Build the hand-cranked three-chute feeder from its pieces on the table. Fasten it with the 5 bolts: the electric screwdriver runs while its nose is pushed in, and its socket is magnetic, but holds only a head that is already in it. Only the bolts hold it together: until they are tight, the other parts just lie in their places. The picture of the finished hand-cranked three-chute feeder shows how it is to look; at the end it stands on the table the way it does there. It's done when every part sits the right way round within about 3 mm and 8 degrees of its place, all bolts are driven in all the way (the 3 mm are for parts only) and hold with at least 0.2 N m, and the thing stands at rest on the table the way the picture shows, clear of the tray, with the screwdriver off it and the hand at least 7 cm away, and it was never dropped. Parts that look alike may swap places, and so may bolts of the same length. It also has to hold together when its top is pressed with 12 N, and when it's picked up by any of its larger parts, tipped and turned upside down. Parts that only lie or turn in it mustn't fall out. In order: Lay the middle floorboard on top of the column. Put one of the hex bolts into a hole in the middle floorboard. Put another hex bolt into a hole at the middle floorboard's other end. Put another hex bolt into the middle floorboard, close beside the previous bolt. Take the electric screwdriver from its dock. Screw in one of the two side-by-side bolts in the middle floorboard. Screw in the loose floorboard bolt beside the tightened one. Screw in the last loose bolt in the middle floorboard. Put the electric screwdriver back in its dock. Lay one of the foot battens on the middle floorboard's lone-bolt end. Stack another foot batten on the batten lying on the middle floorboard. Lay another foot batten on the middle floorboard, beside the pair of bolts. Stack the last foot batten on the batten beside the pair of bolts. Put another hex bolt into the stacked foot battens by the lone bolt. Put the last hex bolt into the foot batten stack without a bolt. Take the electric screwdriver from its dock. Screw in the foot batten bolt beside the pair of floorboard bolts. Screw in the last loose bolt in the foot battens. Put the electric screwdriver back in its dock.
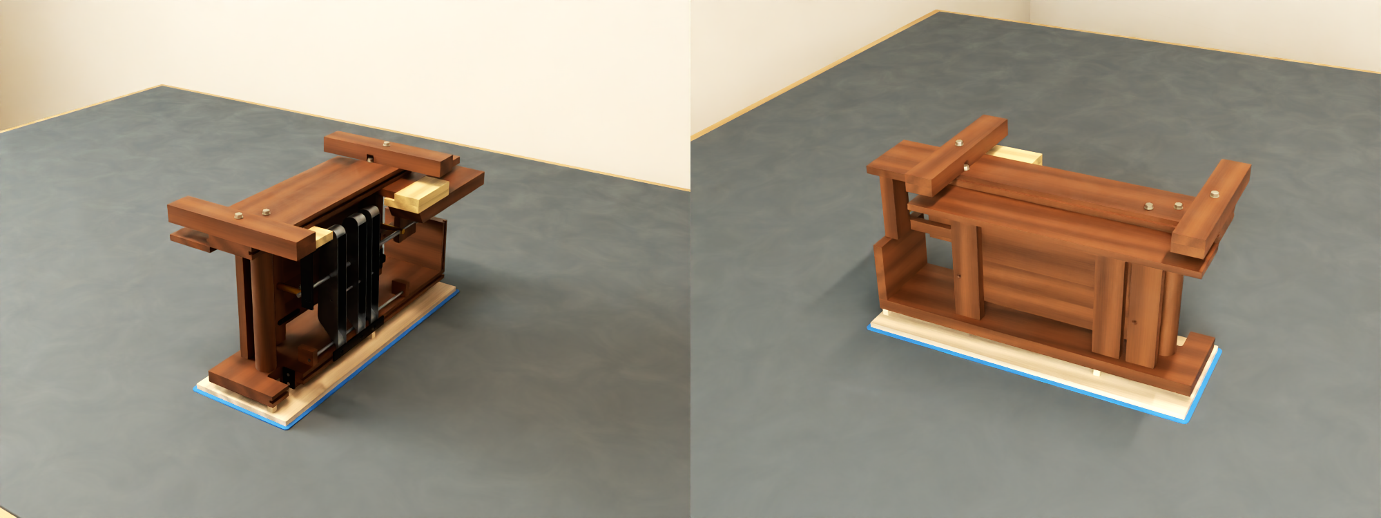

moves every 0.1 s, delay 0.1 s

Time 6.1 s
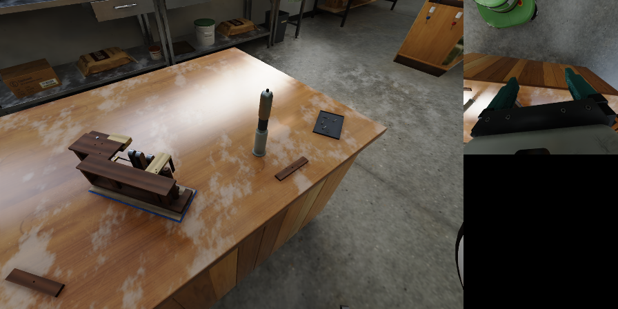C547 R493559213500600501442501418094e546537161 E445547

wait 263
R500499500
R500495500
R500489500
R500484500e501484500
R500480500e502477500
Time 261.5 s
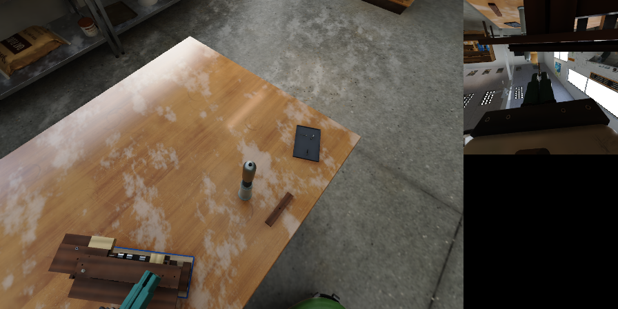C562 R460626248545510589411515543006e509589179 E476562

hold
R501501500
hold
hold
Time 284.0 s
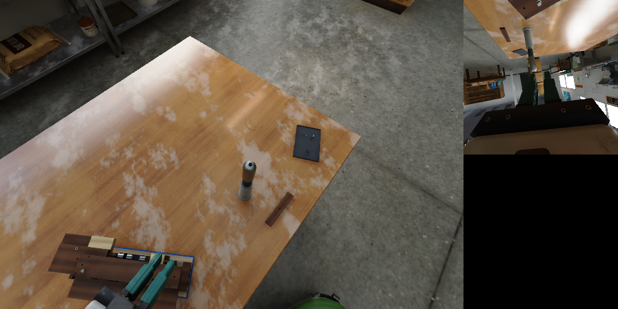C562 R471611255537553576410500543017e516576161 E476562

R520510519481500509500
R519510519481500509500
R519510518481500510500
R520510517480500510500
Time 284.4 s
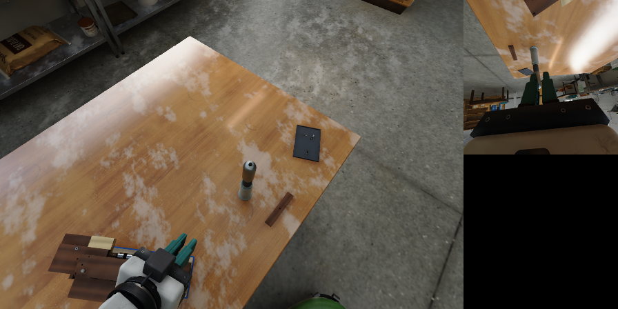C562 R479615262529574560410500544012e509566159 E476562

R520509518480500509500
R520509518481500509500
R521508518481499509500
R522505519481497509500
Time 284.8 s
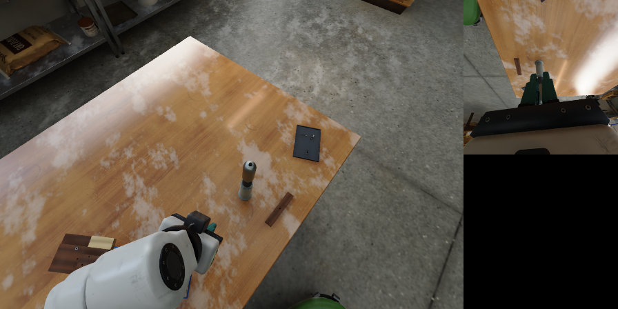C562 R488619271516593533410500544012e492556168 E476562

R523499523481493508500
R525492525483489507500
R526485526486485506500
R527479525489482504500e479497566
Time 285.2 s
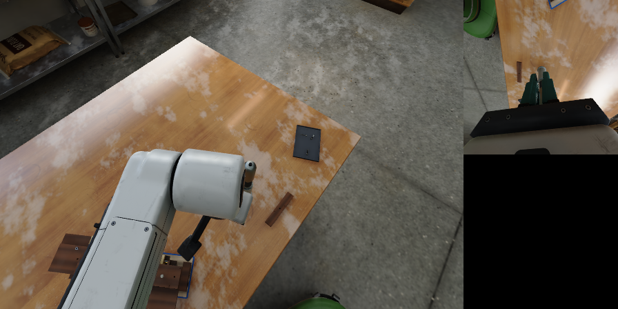C562 R499618280503600509406500533012e474551193 E476562

R526474523493480501500
R524472522497479500500
R523474522499477500500
R524477525500475500500e497502544
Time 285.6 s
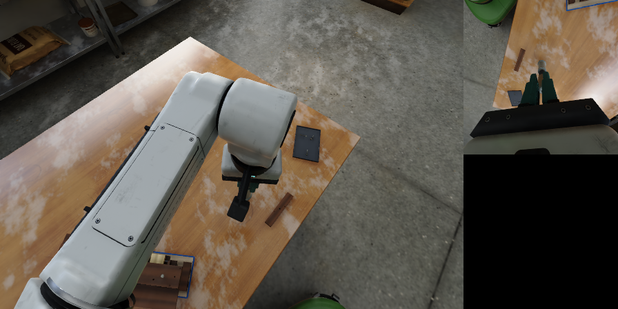C562 R508610289500600501400500508012e467552217 E476562

R526484527500472500500
R527492528500471500500e501496548
R528503527500470499500e504495545
R526512526500471500500
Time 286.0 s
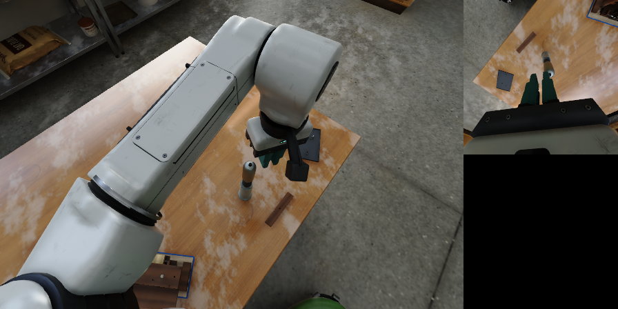C562 R520602302500600500407500464012e467552237 E476562

R524519524500474500500
R522522522501477500500
R520524521501478500500
R520524520501479500500
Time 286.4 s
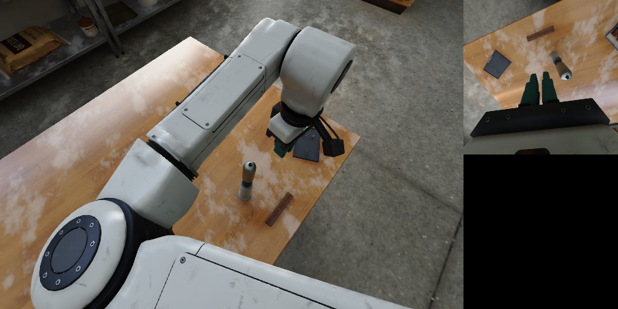C562 R530611312500600500426500432012e472557252 E476562

R520524520500479500500e517520521
R520524520500479500500
R520525521501479500500
R521526520501479500500
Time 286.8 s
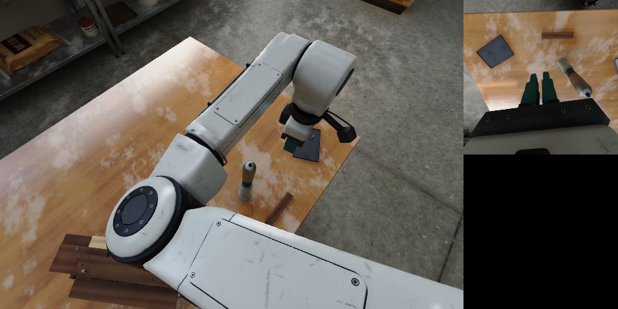C562 R539621321500600500451500413012e479567262 E476562

R520525520501479500500e521520517
R519525520501479500500
R519524521500478500500
R520524521500478500500
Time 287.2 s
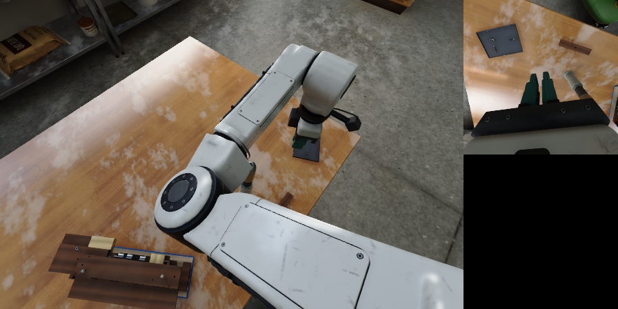C562 R547632329500600500481500402012e489575269 E476562

R521524520501479500500e524515515
R521525520501479500500
R520525520501479500500
R520525520501479500500
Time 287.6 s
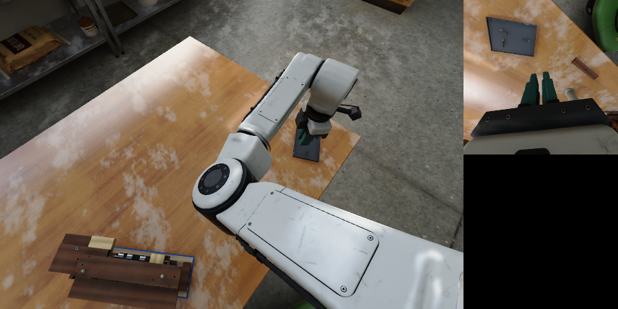C562 R556643338500600500513500401012e499582276 E476562

R520524520501479500500
R520524520500479500500
R520524520501479500500
R520524521501479500500
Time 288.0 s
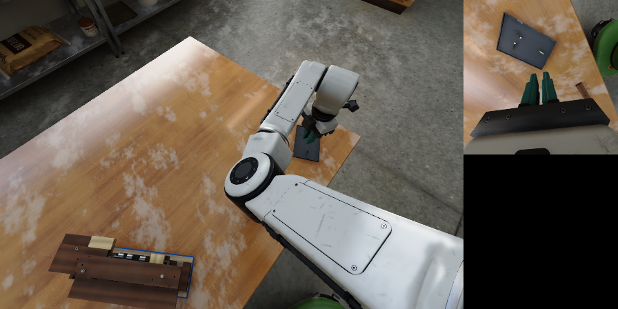C562 R564654347500600499543499410012e512588281 E476562

R520524521501479500500
R520524520501479500500
R518522518501481500500
R515519516501484500500
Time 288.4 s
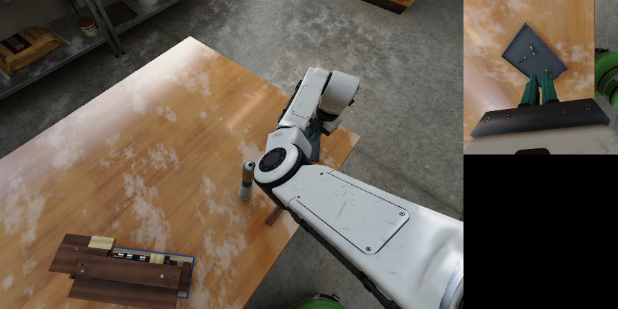C562 R572663354500600499566499425012e525590287 E476562

R511516512501488500500
R508514508501492500500
R504514505501496500500
R501512502
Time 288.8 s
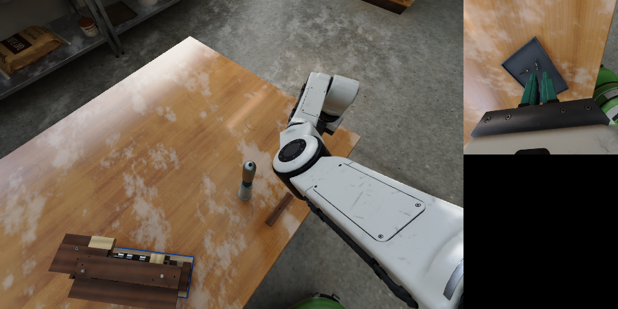C562 R577672359500600500579500439012e534590291 E476562

R500507500
hold
hold
hold
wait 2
